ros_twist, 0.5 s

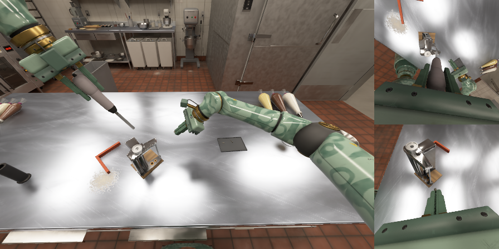R 532 41 182, -2 69 -73, 96 22 18, 2. L 486 274 406, 7 -37 -93, 65 -69 32, 35. Base. Head 0 44. Camera 159 0 591, 72 0 -70, 0 -100 0

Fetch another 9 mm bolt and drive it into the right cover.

right_twist: {linear: {x: -0.024, y: 0.102, z: 0.069}, angular: {x: 0.23, y: 0.28, z: -0.24}}
right_gripper: {position: 0.000}
left_twist: {linear: {x: 0.026, y: -0.140, z: -0.011}, angular: {x: -0.07, y: -0.17, z: -0.34}}
left_gripper: {position: 0.025}
cmd_vel: {linear: {x: 0.000, y: 0.000}, angular: {z: 0.000}}
head: {pan: 0.00, tilt: 0.00}
